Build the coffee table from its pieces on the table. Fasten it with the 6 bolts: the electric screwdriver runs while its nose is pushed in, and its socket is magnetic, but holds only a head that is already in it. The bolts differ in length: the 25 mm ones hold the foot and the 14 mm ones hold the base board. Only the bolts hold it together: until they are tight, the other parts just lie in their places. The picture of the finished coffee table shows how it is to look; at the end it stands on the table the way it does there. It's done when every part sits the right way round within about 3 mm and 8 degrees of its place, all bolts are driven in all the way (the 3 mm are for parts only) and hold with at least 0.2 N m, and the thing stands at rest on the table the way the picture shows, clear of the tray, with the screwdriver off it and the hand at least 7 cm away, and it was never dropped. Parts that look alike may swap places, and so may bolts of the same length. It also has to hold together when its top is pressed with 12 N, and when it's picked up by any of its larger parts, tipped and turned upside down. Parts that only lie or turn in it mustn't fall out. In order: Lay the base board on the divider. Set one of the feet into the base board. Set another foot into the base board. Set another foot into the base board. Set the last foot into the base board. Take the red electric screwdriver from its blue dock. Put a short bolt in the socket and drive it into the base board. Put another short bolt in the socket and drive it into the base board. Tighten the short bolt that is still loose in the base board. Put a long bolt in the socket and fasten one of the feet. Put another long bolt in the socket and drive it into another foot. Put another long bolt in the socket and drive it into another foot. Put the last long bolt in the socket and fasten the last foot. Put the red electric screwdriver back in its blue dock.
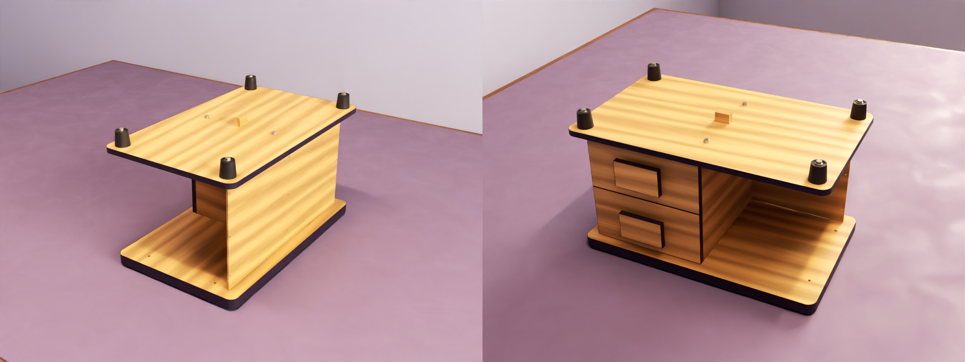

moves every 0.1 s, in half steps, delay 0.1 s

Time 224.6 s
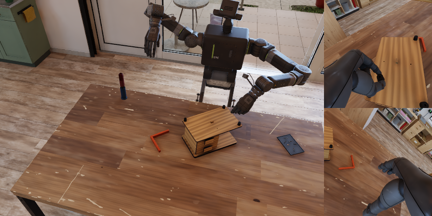C543 R490707595502600499474500403096t515488623i521606624m504606625r487607622l472604602e484689689 L600764522465591525557499582004t516467624i516439626m506456567r490458559l479459553e697733564

L424528434498482500500
L420530438498482500500
L417530443498482500500e405504474
L416526447498482500500
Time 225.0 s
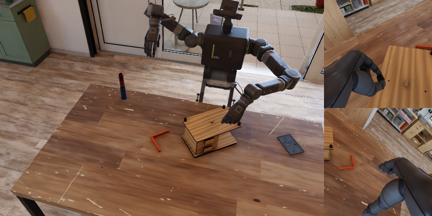C543 R490707595503600499474500403096t515488623i521606624m504606625r487607622l472604602e484689689 L581770506462590520545499589004t516467624i516439626m506456567r490458559l479459553e678734558

L415522450498482500500
L411520454498480500500
L410518459498480500500
L417518463498482500500
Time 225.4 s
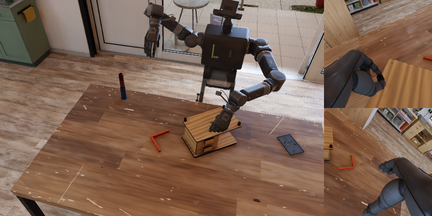C543 R490707595503600499474500403096t515488623i521606624m504606625r487607622l472604602e484689689 L564774497460590516535499594004t516467624i516439626m506456567r490458559l479459553e654735556

L430518467498484500500
L459524480
L486526493
L502518500
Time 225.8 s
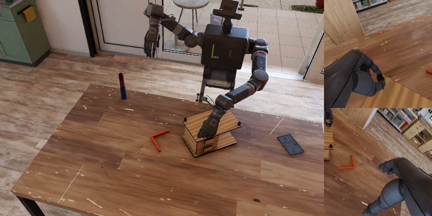C543 R490707595503600499474500403096t515488623i521606624m504606625r487607622l472604602e484689689 L551779491459591512527499596004t516467624i516439626m506456567r490458559l479459553e639736559

hold
L502498502498498500500
hold
hold
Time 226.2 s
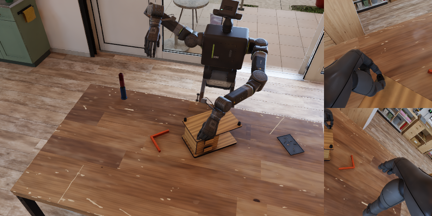C543 R490707595503600499474500403096t515488623i521606624m504606625r487607622l472604602e484689689 L552780491459591511526500597004t516467624i516439626m506456567r490458559l479459553e640737559

hold
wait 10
L502498502
L500502502
L500506502
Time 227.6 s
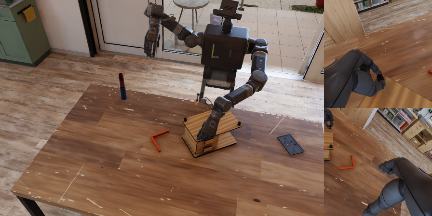C543 R490707595503600499474500403096t515488623i521606624m504606625r487607622l472604602e484689689 L551780491459591511526500597004t516467624i516439626m506456567r490458559l479459553e639737559

L500508502
L502506502t500496499i500504499
Lt500499500i500501500
Lt500501500i500499500
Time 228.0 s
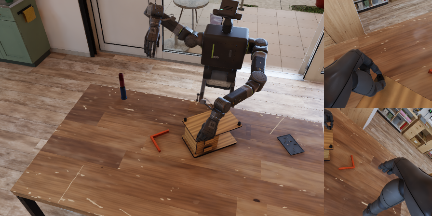C543 R490707595503600499474500403096t515488623i521606624m504606625r487607622l472604602e484689689 L551782491459591511526500597004t516467624i516439626m506456567r490458559l479459553e639738559

Lt500501500i500499500
Lt500502500i500498500
Lt500503500i500497500
Lt500505500i500495500m500500501r500500501l500500501
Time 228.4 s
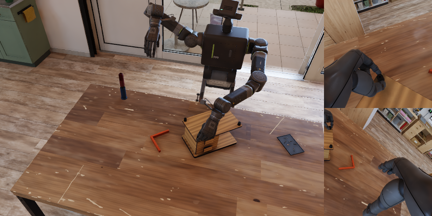C543 R490707595503600499474500403096t515488623i521606624m504606625r487607622l472604602e484689689 L551782491459591511526500597008t515469625i516437626m506456567r490458559l479459553e639738559

Lt500505500m500500502r500500502
Li499497500m500499504l499500503
Lm500499504r500500502
Lr500500502
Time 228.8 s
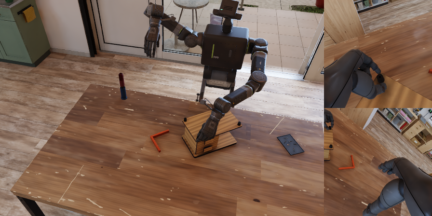C543 R490707595503600499474500403096t515488623i521606624m504606625r487607622l472604602e484689689 L551782491459591511526500597015t515474624i515432626m507456570r490458561l478459556e639738559

Lm500500502l500500502
Lm500500502r500501504l501502503
hold
Lm500500502
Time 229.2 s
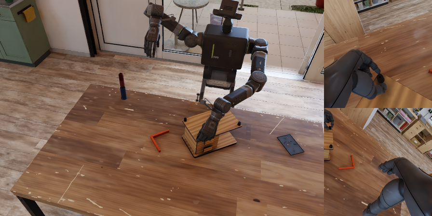C543 R490707595503600499474500403096t515488623i521606624m504606625r487607622l472604602e484689689 L551782491459591511526500597015t515474624i515432626m507456573r490459565l479461559e639738559

hold
Lm500501501
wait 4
L502494502
L506488501
L510478500
L518464498e517478493
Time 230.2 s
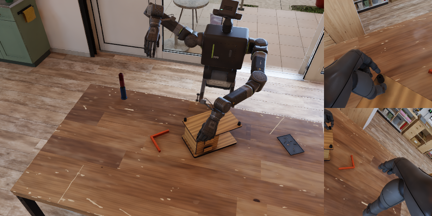C543 R490707595503600499474500403096t515488623i521606624m504606625r487607622l472604602e484689689 L552780491459591511526500597015t515474624i515432626m507457574r490459566l479461559e640737559

L524452497
L526444497
L522448498
L518462496
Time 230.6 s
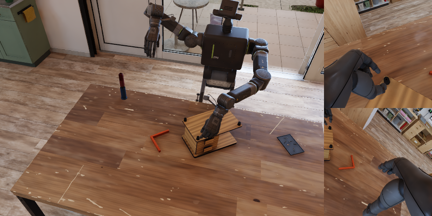C543 R490707595503600499474500403096t515488623i521606624m504606625r487607622l472604602e484689689 L556771490459591511526500597015t515474625i515432626m507457574r490459566l479461559e645732557

L510476498500502500500
hold
L504496501
hold
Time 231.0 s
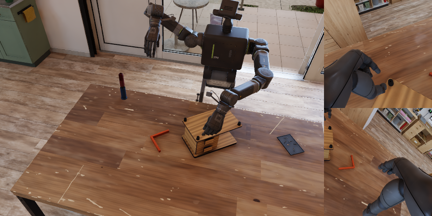C543 R490707595503600499474500403096t515488623i521606624m504606625r487607622l472604602e484689689 L557767490459591511526500596015t515474625i515432626m507457574r490459566l479461559e646731557

hold
hold
hold
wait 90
B503496500
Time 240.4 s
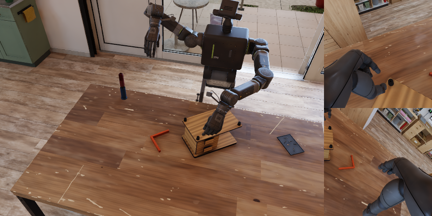C543 R490707595503600499474500403096t515488623i521606624m504606625r487607622l472604602e484689689 L557768490459591511526500596015t515474625i515432626m507457574r490459566l479461559e646731557

B512487500
B523475500
B531466500
B533464500
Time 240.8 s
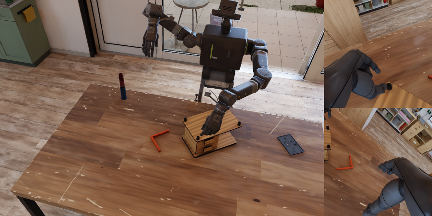C543 R483706591502600498474499403096t515488623i521606624m504606625r487607622l472604602e473689684 L550766486459590511526501596015t515474625i515432626m507457574r490459566l479461559e634731551

B530467500
B522476500
B510489500
hold
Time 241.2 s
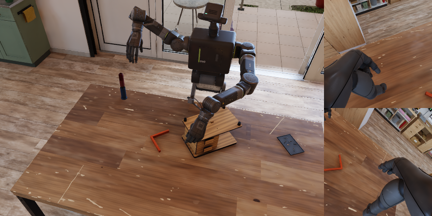C543 R464708581503600499474500403096t515488623i521606624m504606625r487607622l472604602e460689677 L532768477460591511527500596015t515474625i515432626m507457574r490459566l479461559e623731544

hold
hold
hold
hold
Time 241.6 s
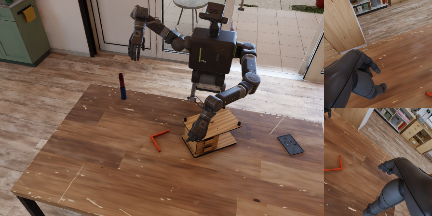C543 R468706583502600499474499403096t515488623i521606624m504606625r487607622l472604602e461689677 L535767478459591511526500596015t515474625i515432626m507457574r490459566l479461559e622731545

hold
hold
hold
hold
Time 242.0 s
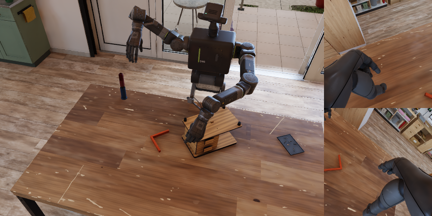C543 R467707582503600499474500403096t515488623i521606624m504606625r487607622l472604602e461689677 L534767478459591511526500596015t515474625i515432626m507457574r490459566l479461559e622731545

hold
hold
hold
hold
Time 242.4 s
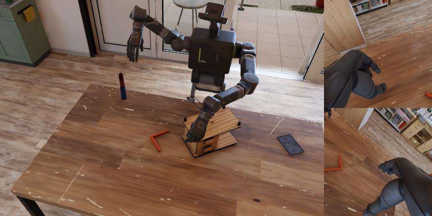C543 R466707582503600499474500403096t515488623i521606624m504606625r487607622l472604602e461689677 L534768478459591511526500596015t515474625i515432626m507457574r490459566l479461559e622731545

hold
Rt510506502i500497501m500499500
Rt540531500i501489499m500494498r500496500l500499501
Rt557563485i501477491m501487494r500486497l500490503
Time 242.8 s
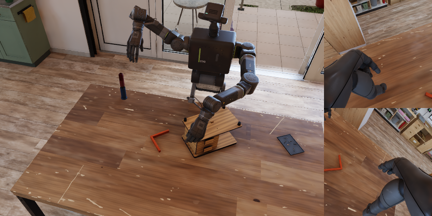C543 R467707582503600499474500403096t521491624i521604625m504606625r487607622l472604602e461689677 L534767478459591511526500596015t515474625i515432626m507457574r490459566l479461559e622731545

Rt545585464i502480481m501483489r499480492l498475500
Rt514575459i501489484m501486489r499480487l497467490
Ri501500491r499486487l497477486
Rt490521486i500500496m500497496l498491489
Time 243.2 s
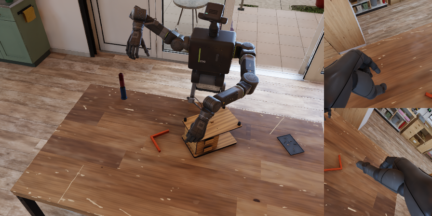C543 R466707582503600499474500403000t573586585i523580607m505585613r487580609l470570596e461689677 L534768478459591511526500596015t515474625i515432626m507457574r490459566l479461559e622731545

Rt492509495r500498497
Rt494505498
Rt496503499
hold
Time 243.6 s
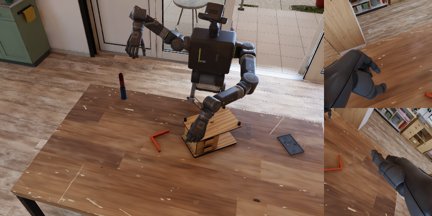C543 R466707582503600499474500403000t565595580i523580605m505584611r487578606l468569591e461689677 L534768478459591511526500596015t515474625i515432626m507457574r490459566l479461559e622731545

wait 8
R501496504
R491496508499502496500
R476494513496502491500
R452492524492504481500
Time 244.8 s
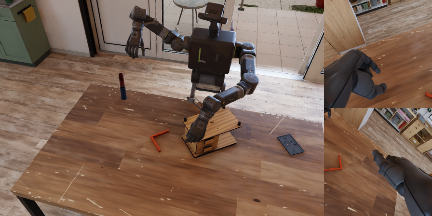C543 R464706584506600498473499404000t564596580i523580605m505584611r487578606l468569591e459691678 L534768478459591511526500596015t515474625i515432626m507457574r490459566l479461559e622731545

R429492534491506473500
R417498545487506468500
R416506549487506466500
R418516549485506466500
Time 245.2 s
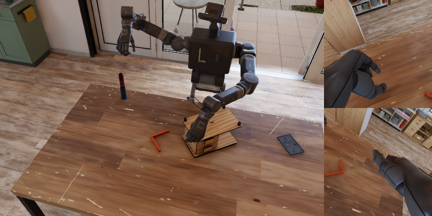C543 R448706592527596488469497405000t564596580i523580605m505584611r487578606l468569591e453711679 L534767478459591511526500596015t515474625i515432626m507457574r490459566l479461559e622731545

R423524544487506468500e467648425
R432534538487504468500e481632414
R436544539487504466500e497600444
R439552543487506466500e508576478
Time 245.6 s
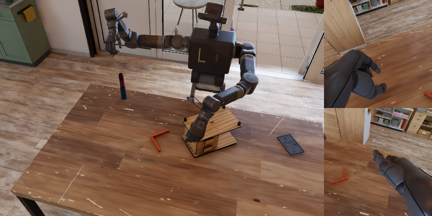C543 R435712598546586477465494407000t564596580i523580605m505584611r487578606l468569591e448738664 L534768478459591511526500596015t515474625i515432626m507457574r490459566l479461559e622731545

R442556546485506466500e512562498
R447562543486506468500e514556507
R453568538484504469500e513552516
R456570535484504469500e514546522
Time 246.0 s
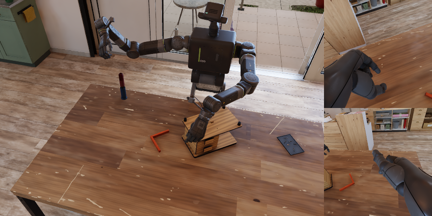C543 R424724606564569466460493409000t564596580i523580605m505584611r487578606l468569591e451751664 L534767478459591511526500596015t515474625i515432626m507457574r490459566l479461559e622731545

R460574534483504467500e517544525
R468574533482504469500e520540527
R472578532482504469500e520536529
R476582531482504469500e520534529
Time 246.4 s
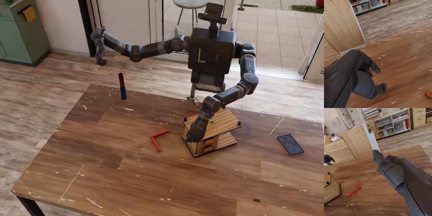C543 R415741613578543455454491411000t564596580i523580605m505584611r487578606l468569591e455760670 L534767478459591511526500596015t515474625i515432626m507457574r490459566l479461559e622731545

R482582530482504469500e520532527
R491582526480504469500e522532518
R497582525480504469500
R502584522477504468500
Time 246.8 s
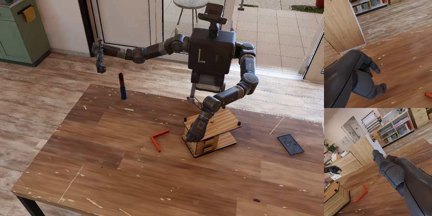C543 R413756618583520449450489414000t564596580i523580605m505584611r487578606l468569591e459767673 L534767478459591511526500596015t515474625i515432626m507457574r490459566l479461559e622730545

R507582517478504470500
R513580516478502470500
R518576517478502470500
R522574516478502470500
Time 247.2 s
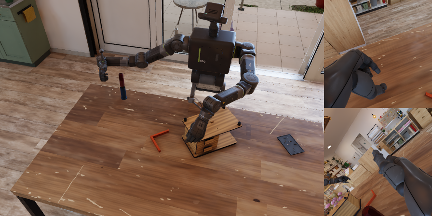C543 R414775622583489446445487418000t564596580i523580605m505584611r487578606l468569591e464776670 L534768478459591511526500596015t515474625i515432626m507457574r490459566l479461559e622731545

R523566514478502474500
R521548512482500479500
R516528509489500486500
R511512504495500493500
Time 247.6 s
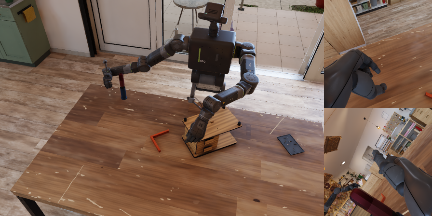C543 R417785624580470447442485420000t564596580i523580605m505584611r487578606l468569591e467780666 L534767478459591511526500596015t515474625i515432626m507457574r490459566l479461559e622731545

R507502503
hold
hold
hold
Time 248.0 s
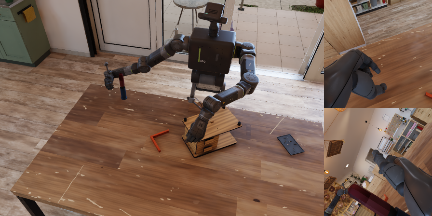C543 R418786625579468448441485420000t564596580i523580605m505584611r487578606l468569591e467780666 L534767478459591511526500596015t515474625i515432626m507457574r490459566l479461559e622731545

hold
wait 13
R506496499
R514492497505500505500
R525488495508500509500
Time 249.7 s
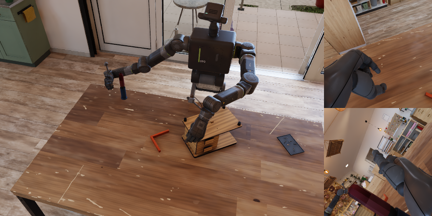C543 R419786624579470447442485420000t564596580i523580605m505584611r487578606l468569591e468782667 L534768478459591511526500596015t515474625i515432626m507457574r490459566l479461559e622731545

R544486495504502509500
R556486497496502509500
R563488500494502509500e563548520
R560490502494502509500
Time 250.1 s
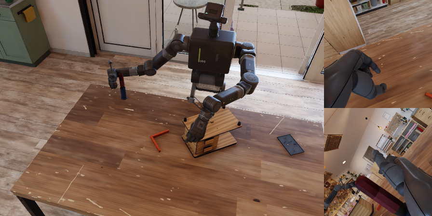C543 R431783623581476446442480421000t564596580i523580605m505584611r487578606l468569591e481792671 L534768478459591511526500596015t515474625i515432626m507457574r490459566l479461559e622731545

R552496506
R539498511
R529500515
R522500516
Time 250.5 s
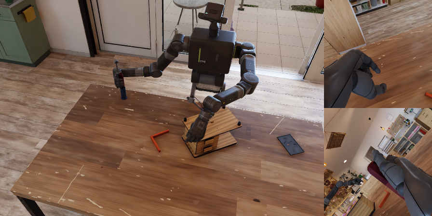C543 R438783625581477446442479422000t564596580i523580605m505584611r487578606l468569591e489797674 L534767478459591511526500596015t515474625i515432626m507457574r490459566l479461559e622731545

R517500513
R515500511i500491495m500489495r501491495l501492496e507500517
Ri500487493m500485493r501487492l502489493
R509498504i500495498m500486492r501487492l500501500
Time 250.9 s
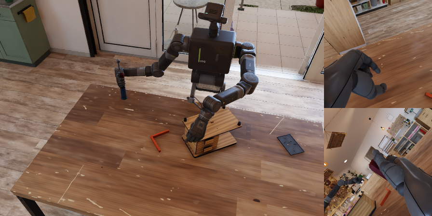C543 R440784627581477447442478421000t565596579i523574602m505575606r487570601l469564589e492798677 L534768478459591511526500596015t515474625i515432626m507457574r490459566l479461559e622731545

Ri500503502m500488490r500488491
R507498503i500505502m500490490r500490490
Rm500491489r500491490
R506498501500500498500i500495497m500498498r500498498l501495496
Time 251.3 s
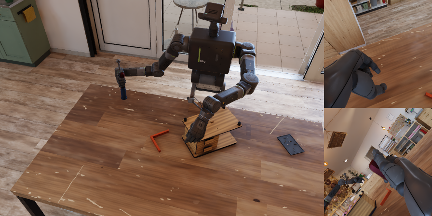C543 R440783627581477447442478421000t565596578i523577604m505562596r487557591l468568591e492798677 L534768478459591511526500596015t515474625i515432626m507457574r490459566l479461559e622731545

R506498501i500494496m500498498r501498498
R506498501500500498500i500494496m500497497r501498497
Ri500494496l500496498
R506498501i500493496m500496495r500497496l500496497
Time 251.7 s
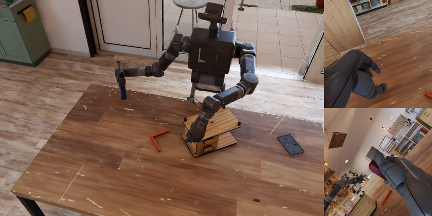C543 R440783627581476447442478421000t565596578i523571600m505560595r488555590l469564587e492798676 L534768478459591511526500596015t515474625i515432626m507457574r490459566l479461559e622731545

R506498499i499493496m500496495r500497496l500496497
R504496499499500496500i499494496
Rm500497495r500498496
R504496501i500495496m500497495r500498496l500498499
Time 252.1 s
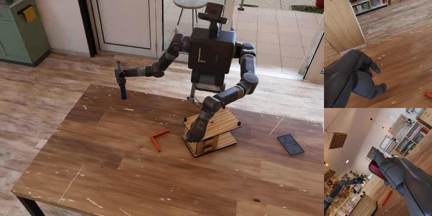C543 R440783626581475448442478421000t565597578i522567599m505556593r488552588l469561585e492798676 L534768478459591511526500596015t515474625i515432626m507457574r490459566l479461559e622731545

R506496499r500498496
Rm500497495r500498497
R504498499499500496500i500496496m500497495r500498497l501498499
R504496499501500496500i500496496r500498497
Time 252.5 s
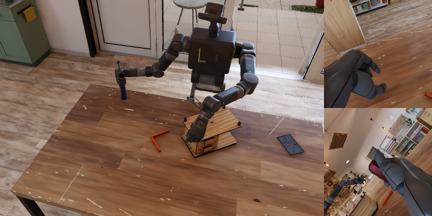C543 R440783626581474448442478421000t564597577i522565599m505553592r488549586l469560584e492798675 L534768478459591511526500596015t515474625i515432626m507457574r490459566l479461559e622731545

R503494495503500495500i500496496m500497495r500498497
R500494492507500493500i500496496r500498496l500498499
R500492490508500490500i500496496m500497495
R500492490509500492500i500496496r500498496l500498499
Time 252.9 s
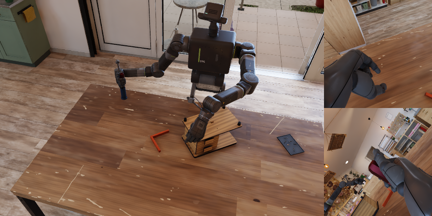C543 R439782624580473447442483421000t564597578i522562598m505550590r488546584l469559583e492798676 L534767478459591511526500596015t515474625i515432626m507457574r490459566l479461559e622731545

R498494490507498495500i500496496m500498495
R498496492505498495500i500496496m500498495r500498496l501498499
Ri500496496m500498495
Ri500496496m500498495r500499496l500498499
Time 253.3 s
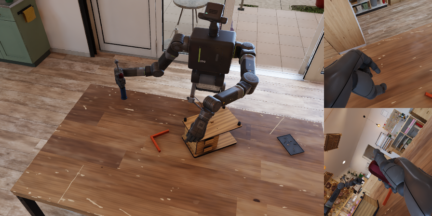C543 R439782623580472446442488420000t564597577i522559597m505547588r489543582l470557582e491798676 L534767478459591511526500596015t515474625i515432626m507457574r490459566l479461559e622731545

Ri500496496m500498495r500499496
Ri500496496m500498495r500499496l500498499
Ri500496496m500498495r500499496
Ri500496495m500498495r500499496l501499499
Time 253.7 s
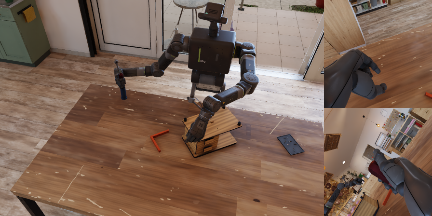C543 R439782623580472446442488420000t564598577i522556596m505545587r489541580l470555582e491798676 L534767478459591511526500596015t515474625i515432626m507457574r490459566l479461559e622731545

Rm500498494r500499496l500499499
Ri499497495r500499496
R502494502i499497495m500498494r500499496l500499499
R502486502498500500500r500499496
